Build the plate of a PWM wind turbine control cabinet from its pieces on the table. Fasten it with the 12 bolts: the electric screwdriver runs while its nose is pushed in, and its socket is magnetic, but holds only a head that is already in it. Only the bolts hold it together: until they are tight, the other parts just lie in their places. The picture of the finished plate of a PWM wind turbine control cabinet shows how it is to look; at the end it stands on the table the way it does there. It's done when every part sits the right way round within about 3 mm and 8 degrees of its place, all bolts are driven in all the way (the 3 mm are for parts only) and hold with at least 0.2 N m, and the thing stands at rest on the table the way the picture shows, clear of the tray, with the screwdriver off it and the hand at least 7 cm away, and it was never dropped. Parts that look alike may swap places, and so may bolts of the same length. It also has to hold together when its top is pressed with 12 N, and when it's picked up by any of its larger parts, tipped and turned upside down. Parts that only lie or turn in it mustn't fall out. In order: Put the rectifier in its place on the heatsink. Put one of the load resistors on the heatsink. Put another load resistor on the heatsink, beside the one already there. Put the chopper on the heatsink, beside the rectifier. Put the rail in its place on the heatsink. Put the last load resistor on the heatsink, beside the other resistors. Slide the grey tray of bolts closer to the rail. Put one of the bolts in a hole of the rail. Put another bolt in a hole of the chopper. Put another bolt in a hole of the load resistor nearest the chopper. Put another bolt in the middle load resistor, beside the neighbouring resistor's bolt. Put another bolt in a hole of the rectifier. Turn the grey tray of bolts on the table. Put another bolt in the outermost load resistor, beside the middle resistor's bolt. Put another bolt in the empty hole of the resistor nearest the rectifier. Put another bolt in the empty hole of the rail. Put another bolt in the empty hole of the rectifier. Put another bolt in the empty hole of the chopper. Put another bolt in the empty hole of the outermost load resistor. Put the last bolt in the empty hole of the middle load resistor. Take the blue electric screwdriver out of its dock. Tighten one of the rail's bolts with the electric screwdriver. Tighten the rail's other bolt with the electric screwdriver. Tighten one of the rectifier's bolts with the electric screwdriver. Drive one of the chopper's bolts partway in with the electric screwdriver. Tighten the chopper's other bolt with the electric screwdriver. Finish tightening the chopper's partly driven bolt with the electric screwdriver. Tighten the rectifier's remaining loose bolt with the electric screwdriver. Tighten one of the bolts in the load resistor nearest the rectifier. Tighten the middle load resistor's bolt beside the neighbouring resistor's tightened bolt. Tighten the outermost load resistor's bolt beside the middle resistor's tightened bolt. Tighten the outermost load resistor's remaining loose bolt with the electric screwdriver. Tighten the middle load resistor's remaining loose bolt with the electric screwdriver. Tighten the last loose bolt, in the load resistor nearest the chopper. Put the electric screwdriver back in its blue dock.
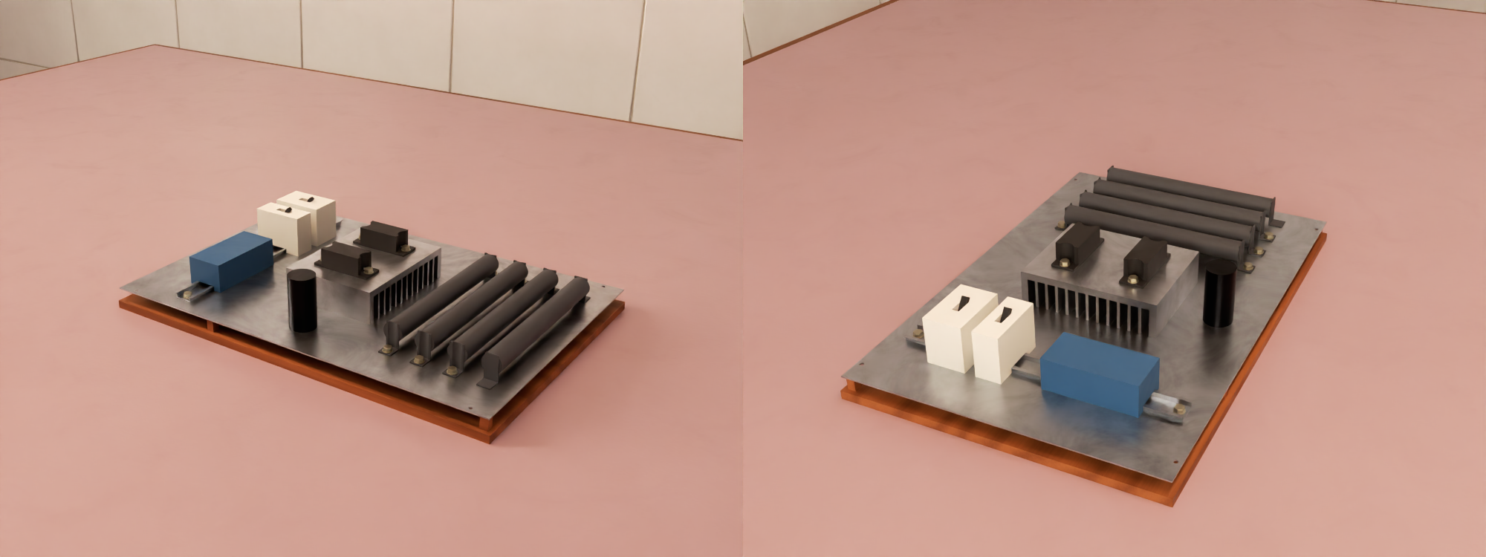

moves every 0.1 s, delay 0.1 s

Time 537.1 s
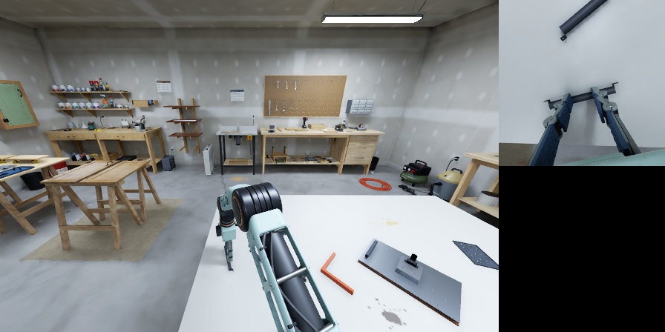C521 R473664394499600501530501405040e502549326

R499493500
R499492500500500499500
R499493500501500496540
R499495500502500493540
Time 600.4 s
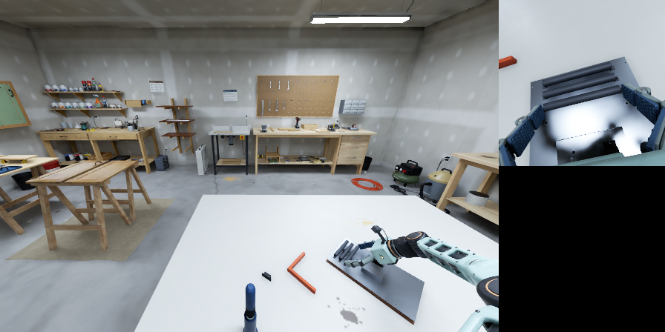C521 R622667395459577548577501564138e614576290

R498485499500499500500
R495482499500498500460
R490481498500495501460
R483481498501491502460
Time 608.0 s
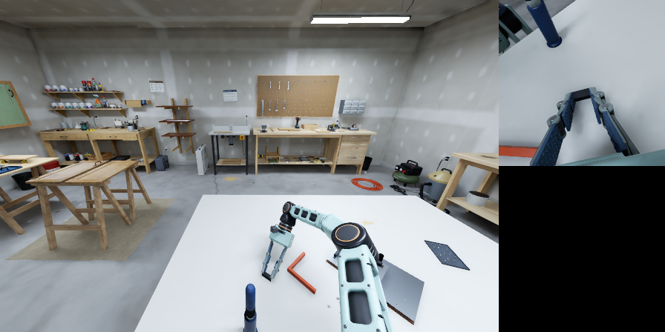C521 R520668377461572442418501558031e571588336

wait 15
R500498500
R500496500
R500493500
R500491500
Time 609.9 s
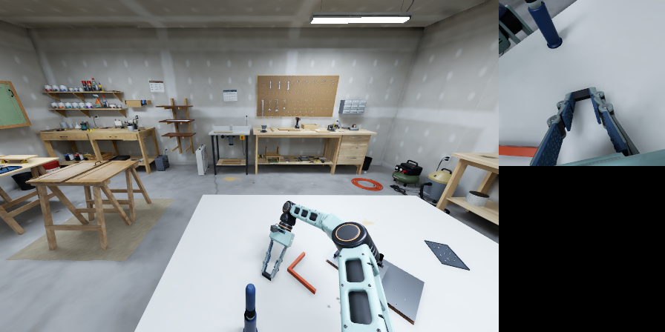C521 R520667377461572442418501558031e571587336

R500488500501500499500
R499487500502501498500
R499486501504501496500
R499487502506501493500
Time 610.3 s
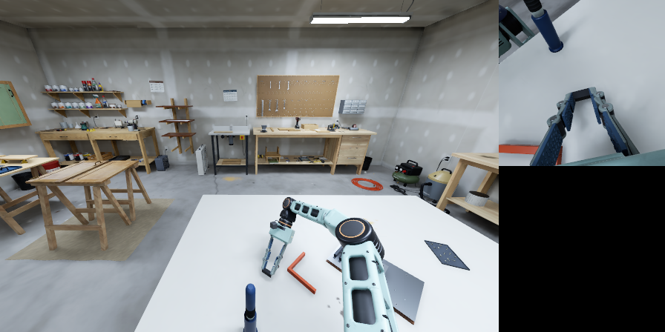C521 R520662377462574445419502558031e572583335

R499488503508501490500
R499489504510501489500
R498490504512501488500
R498490504512502487500
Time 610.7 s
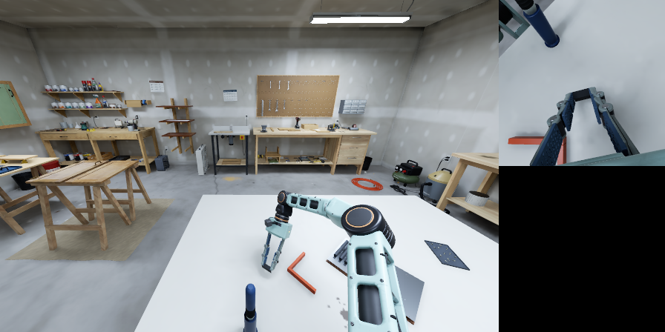C521 R519657378473586456420506560031e572570332

R498490504512502487500
R498491504512502487500
R498491504513502487500
R498491503512502487500
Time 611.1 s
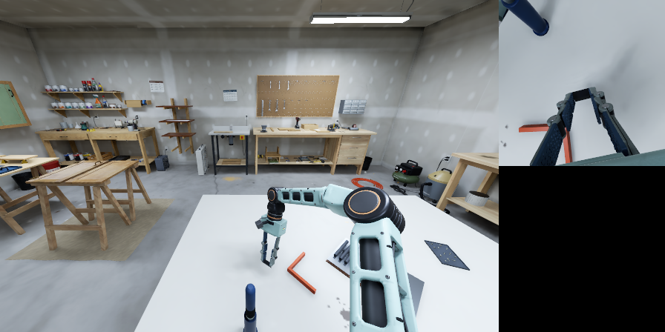C521 R518652380491596474424509564031e568554327

R498492503512502488500
R498493504513502488500
R498493504513502487500
R498494504513502487500
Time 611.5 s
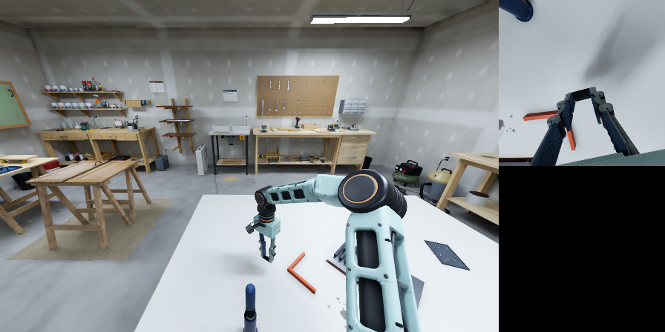C521 R517648382511599496428510569031e557538321

R498495504513502488500
R499496503513502488500
R498498504513501488500
R498500504513501488500
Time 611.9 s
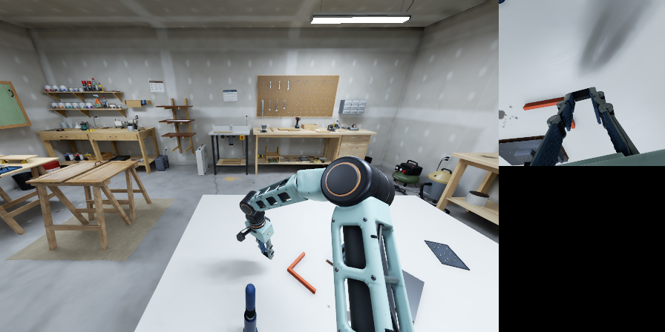C521 R517647383527595514432509573031e548532318

R499502504513502488500
R498503503514502488500e473501502
R497503503514502488500
R498504503513501489500
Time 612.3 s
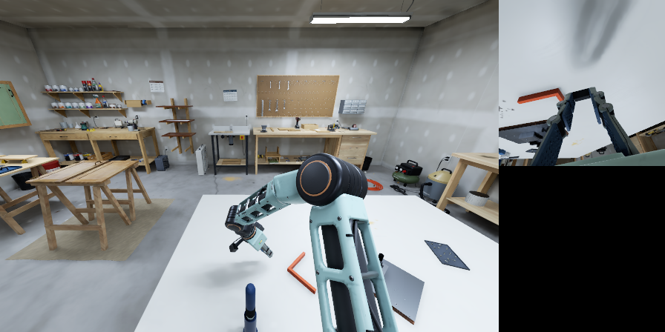C521 R516647384544584532435505576031e536530317

R498504503511501491500
R498503502509501493500
R499502502507501495500
R500502501504500497500
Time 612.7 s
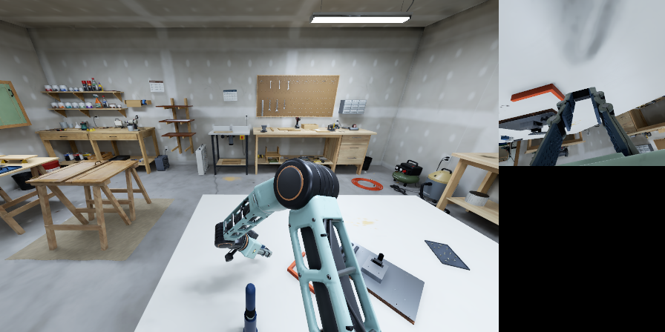C521 R514649385554572544436501577031e525533320

hold
hold
hold
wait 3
B500497500
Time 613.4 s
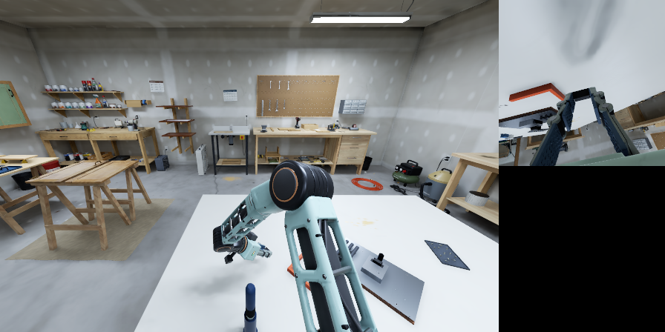C521 R515649385555570545436500577031e523534320

B499494500
R500500500 B499491500
B498488500
B498485500
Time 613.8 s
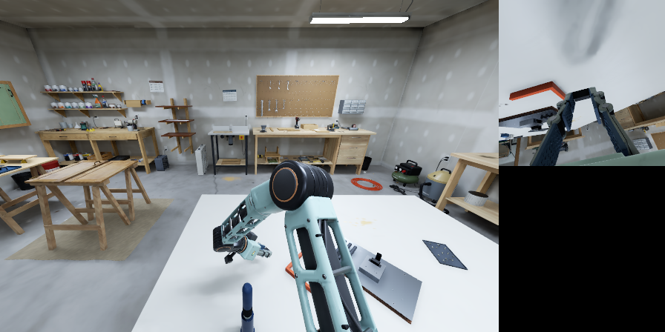C521 R514649385555570545436500577031e524534320

B498482500
B497480500
B497478500
B497475500
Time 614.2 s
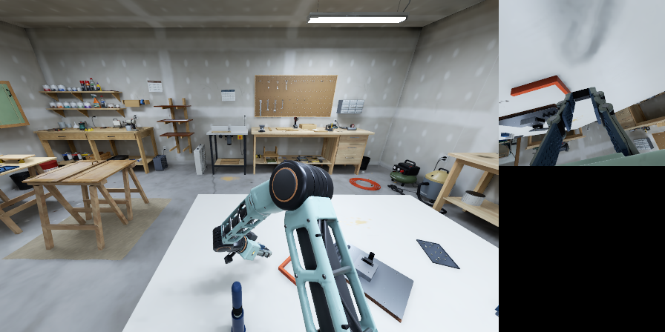C521 R514649385555570545436500577031e522534320

B497472500
B496470500
B496469500
B495468500
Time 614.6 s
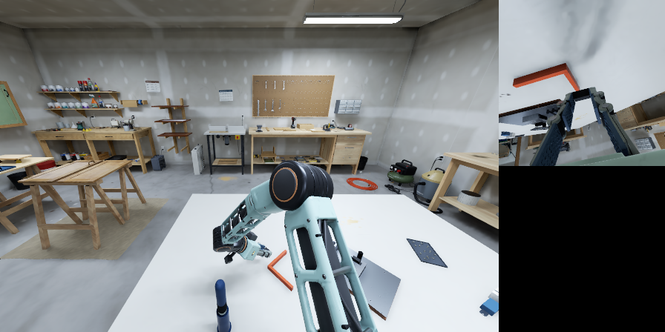C521 R514649386555570545436500577031e524534320

B495467500
B496465500
B496462500
B495462500
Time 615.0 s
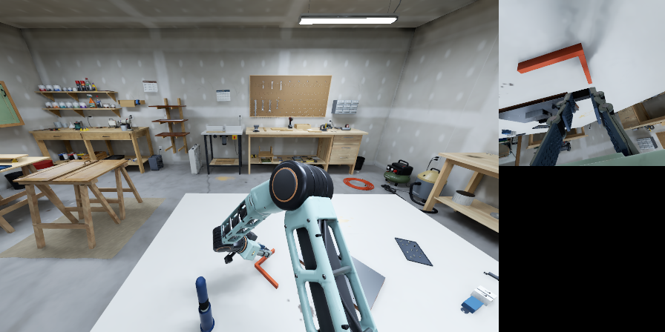C521 R514649385555570545436500577031e521534320

B494462500
B495462500
B495461500
B495461500
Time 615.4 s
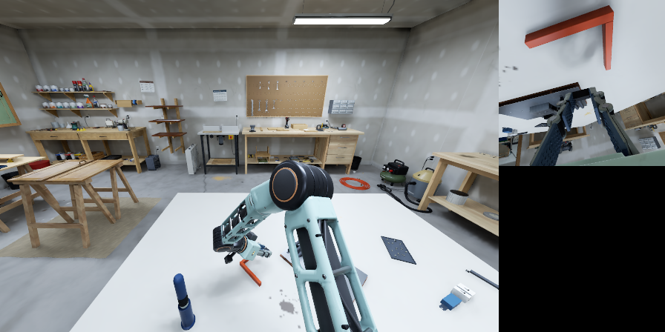C521 R514649386555570545436500577031e521534321

B495462500
B495463500
B495462500
B495464500
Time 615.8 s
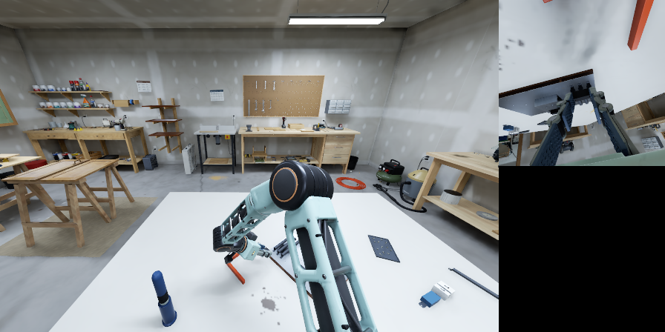C521 R514649385555570545436500577031e521534321

B496465500
B496466500
B496468500
B496469501
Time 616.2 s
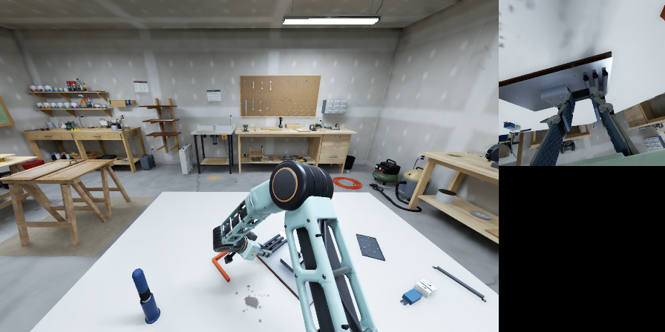C521 R514649385555570545436500577031e522534320

B496471501
B496473500
B497476499
B497478500
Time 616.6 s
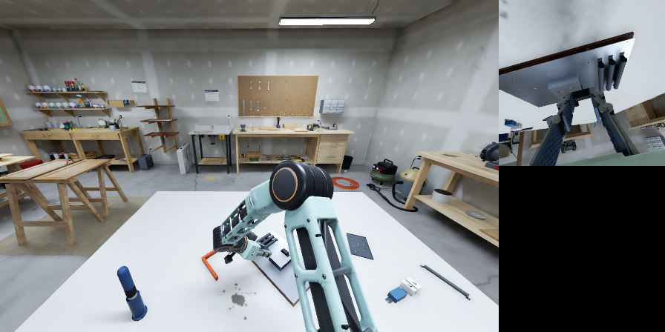C521 R514649386555570545436500577031e522534321

B497481500
B498484500
B499486500
B499488500
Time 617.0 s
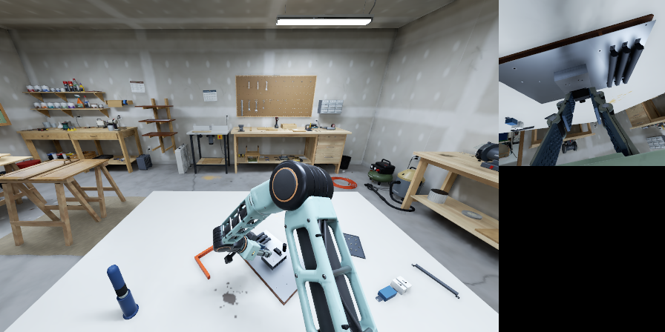C521 R514649386555570545436500577031e523534320

B499492500
B499495500
hold
hold
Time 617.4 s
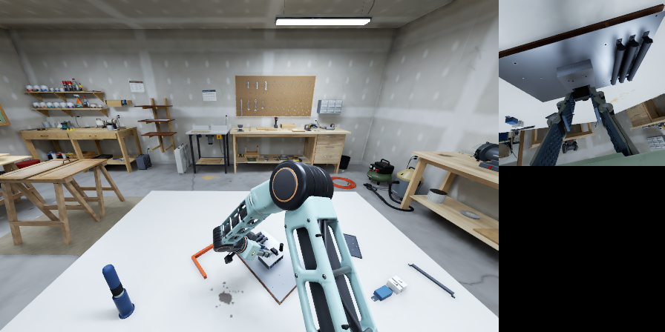C521 R514649385555570545436500577031e523534320

hold
hold
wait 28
R500502500
R500504500
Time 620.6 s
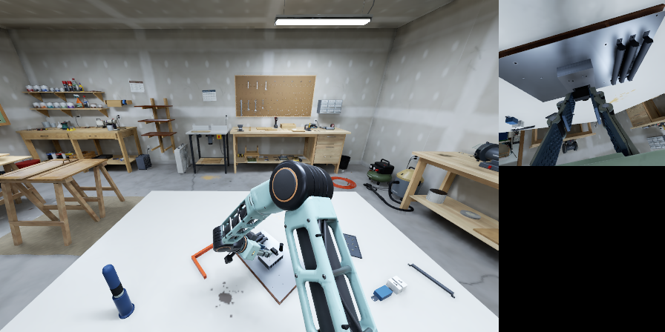C521 R514649386555570545436500577031e523534320

R500507500
R500510500
R500512500
R500512499
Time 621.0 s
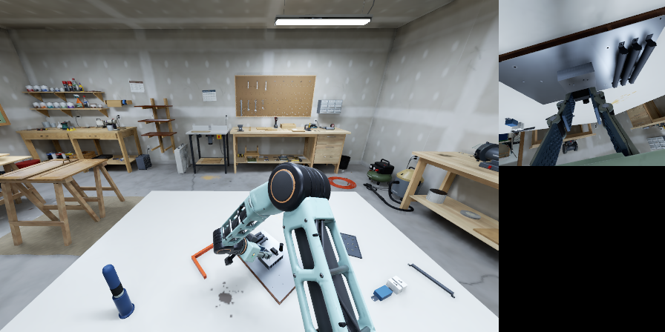C521 R514652385555570545436500577031e523536322

R500509499
R500505500
R500502500
hold
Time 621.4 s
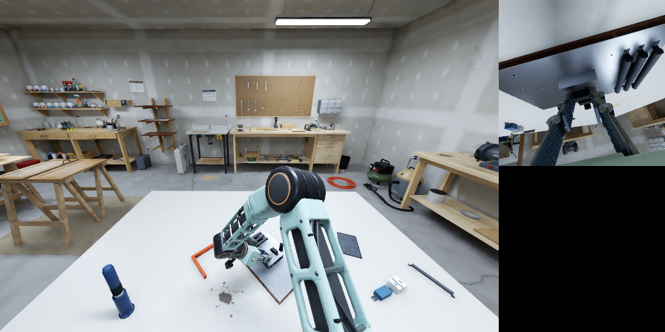C521 R515656385555570545436500577031e522538324

hold
R500500500
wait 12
R500500500501501499500
R500501500
hold
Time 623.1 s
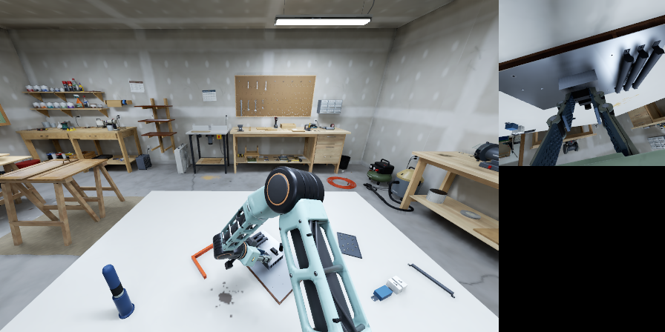C521 R514656385556570545437500578031e521538324

R501501500
hold
R500502500
R500502500
hold
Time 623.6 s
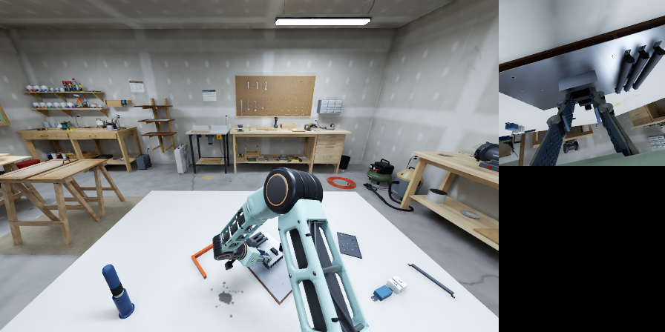C521 R515657385556569545437500578031e521539324

hold
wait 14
R500500500500500500515
R500500500500500500512
hold
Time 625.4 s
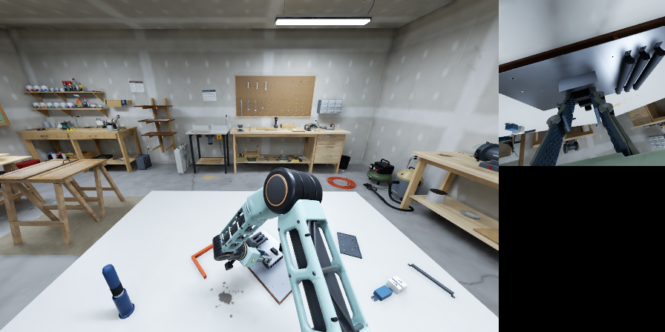C521 R515657385556569545437500578038e521539324

hold
hold
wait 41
R500498500
R500495500
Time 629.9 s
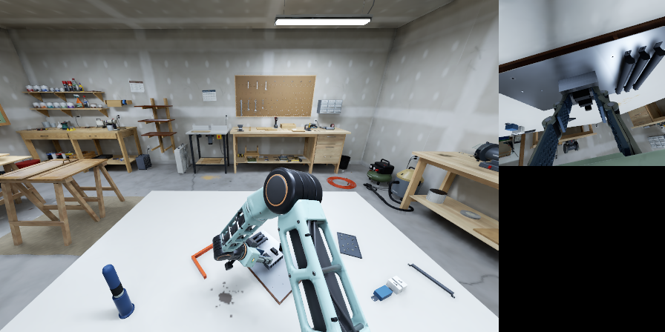C521 R515657385556569545437500578043e521539324

R500492500
R501489500
R502486499500501501500
R507487498501502502519
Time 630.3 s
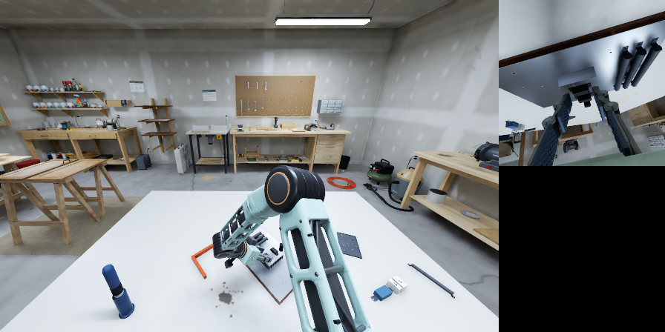C521 R515654385556569545437500578043e522537323

R514488498502504504500
R521491496502507507500
R530493494503509509500
R535495493503511510500e527485485
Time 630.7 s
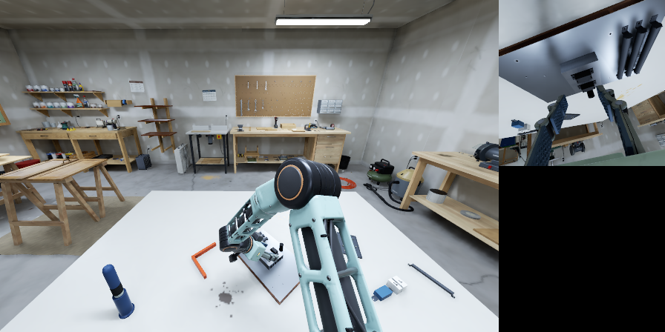C521 R521649384554572543442494582063e527531318

R538495493504512511500
R539496494504512512500
R539497493503513512500
R540498493503514511500
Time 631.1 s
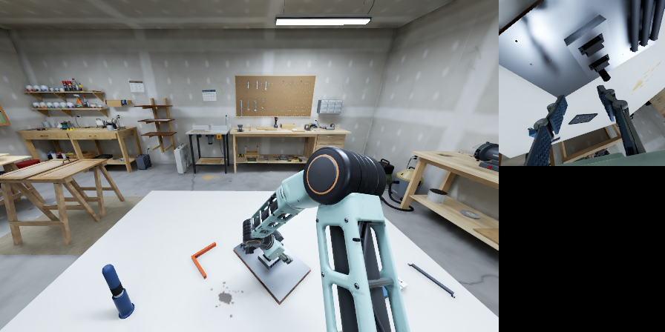C521 R537646381548579539460481589062e538524310

R540498493503514511500
R540499493502514511500
R540499493502514511500
R540499493502514510500
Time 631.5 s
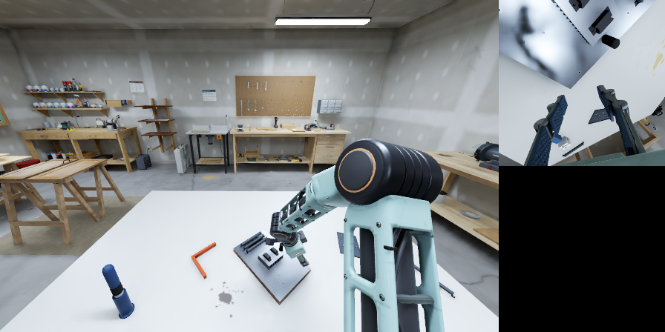C521 R555646378542585532484472595062e547520303

R540499493502514510500
R540500493502514510500e525500489
R541501492501515510500
R539501492501515509500
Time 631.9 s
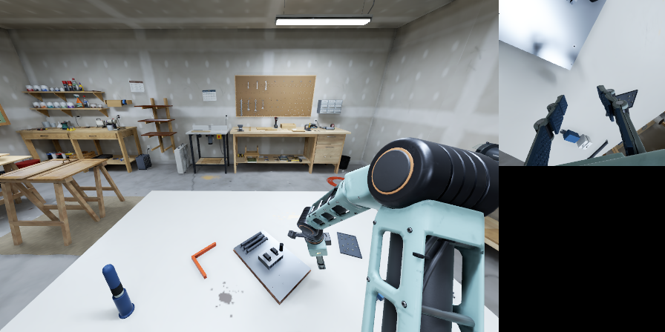C521 R574646375534590527509469594062e557519297

R540501493500515509500
R541501493500515509500
R541503492500516509500
R540503491500516508500
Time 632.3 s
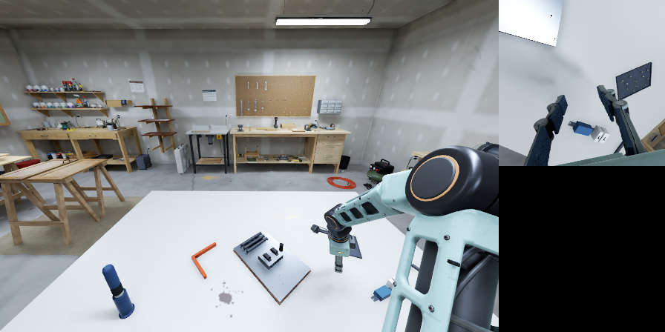C521 R591646372526595520535472589062e568521294

R539502493499515508500
R541501493499516508500
R541502493499516507500
R541503493498516507500e526518496
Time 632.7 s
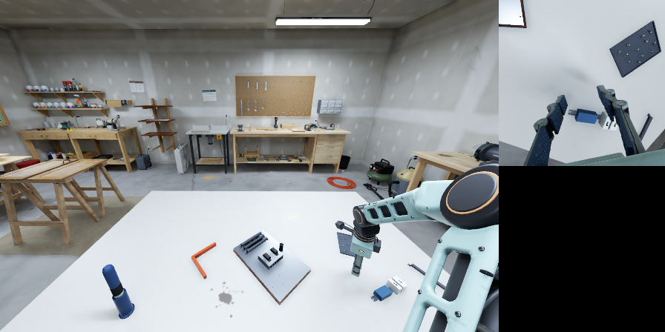C521 R609647369517598513559479578062e580527291

R540503493498516507500
R540503493498516506500
R541502493497516506500
R540503493497516506500
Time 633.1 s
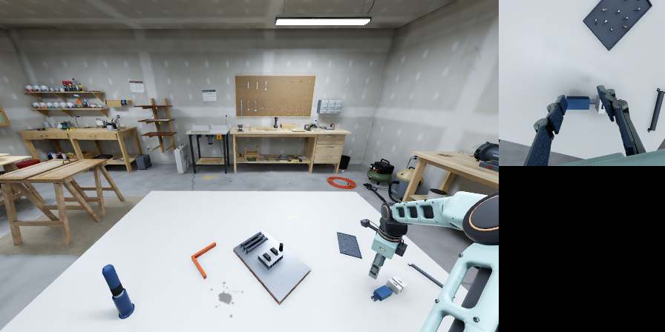C521 R627648366509599507578489561062e591535291

R537505493497516505500
R531506494497514504500
R525508496498510503500
R518508497499507501500
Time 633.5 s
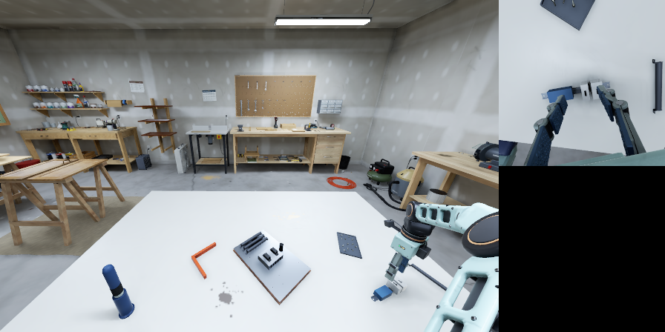C521 R645651363500600500592500540062e600549295

R510506498499504500500
R504504499
hold
hold
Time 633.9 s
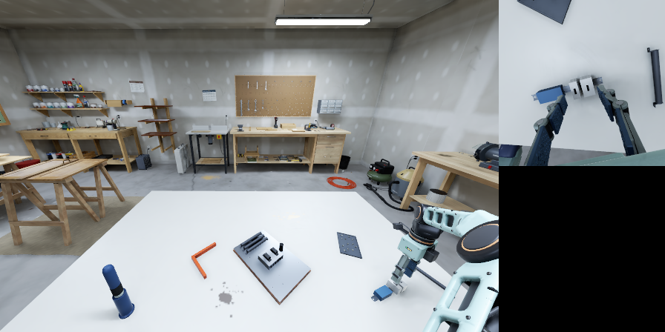C521 R649653362499600499594501535062e601552296

hold
hold
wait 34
R501501501
R501503501
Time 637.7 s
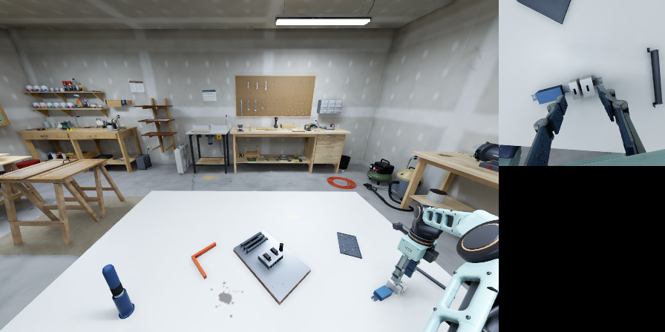C521 R649653362500600499594501535062e601552296

R500506502
R500509502500501500500
R500511502
R500514501
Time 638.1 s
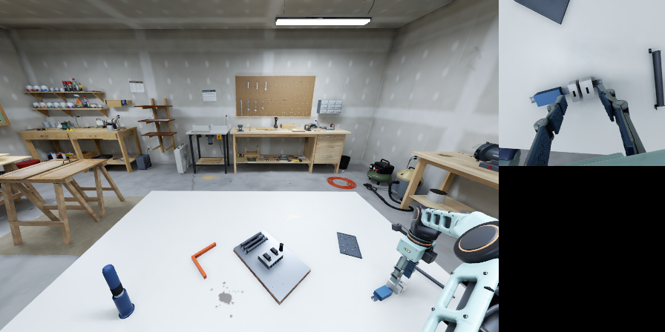C521 R649656363499600499594501535062e602553297

R500515500
R500514500
R500510500
R500507500e504506498
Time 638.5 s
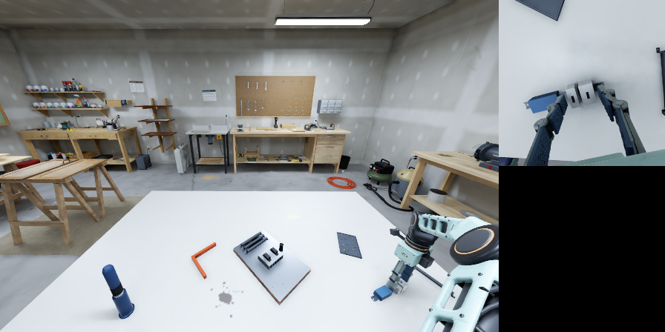C521 R649662363499600499594501534062e603556298

R500504500
R500502500
hold
R500500500500500500480
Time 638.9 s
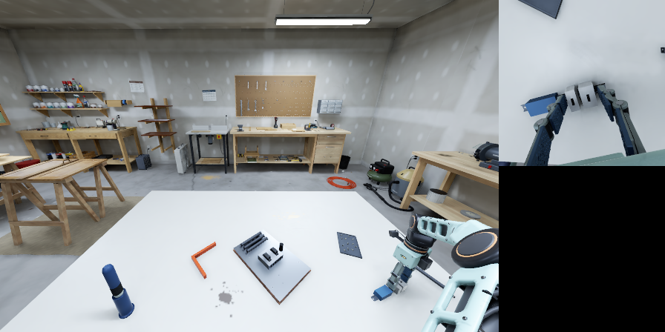C521 R649664363499600499594501534062e604558298

hold
hold
hold
hold
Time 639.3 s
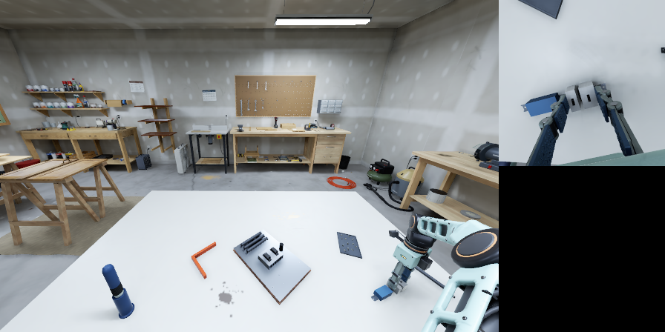C521 R649664363499600499594501534050e604558298

hold
R500500500500500500490
hold
hold
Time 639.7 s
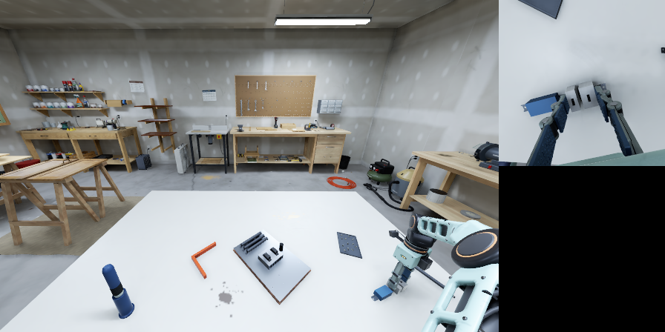C521 R649664363499600499594501534050e604558298

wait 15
R500499500
R500497500
R500494500
R500492500
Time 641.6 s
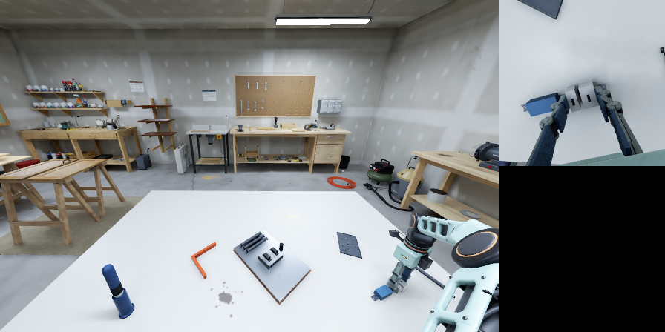C521 R649663363499600499594501534050e604557298

R499488500
R498484500500501500500
R494480500500504500500
R489477500500508501500
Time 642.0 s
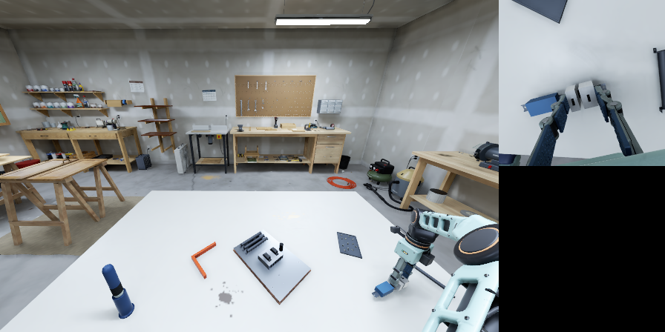C521 R648657363500600499594501533050e602554297

R484476501500511501500
R479478501500514500500
R475483501499517500500
R474488501499518501500
